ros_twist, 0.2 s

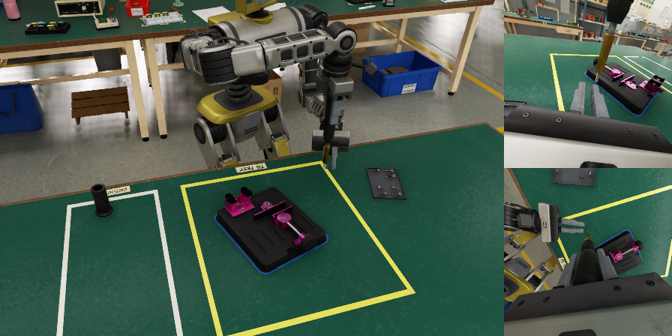R 433 -53 272, -1 0 -100, 92 -38 -1, 34. L 422 -20 95, 69 -69 -20, -71 -70 -5, 12. Base. Camera 1107 -809 841, -64 48 -60, 60 80 0

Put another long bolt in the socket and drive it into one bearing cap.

right_twist: {linear: {x: -0.062, y: -0.141, z: 0.025}, angular: {x: 0.00, y: 0.00, z: 0.00}}
right_gripper: {position: 0.024}
left_twist: {linear: {x: 0.017, y: 0.103, z: -0.006}, angular: {x: 0.79, y: 0.01, z: -0.20}}
left_gripper: {position: 0.012}
cmd_vel: {linear: {x: 0.000, y: 0.000}, angular: {z: 0.00}}
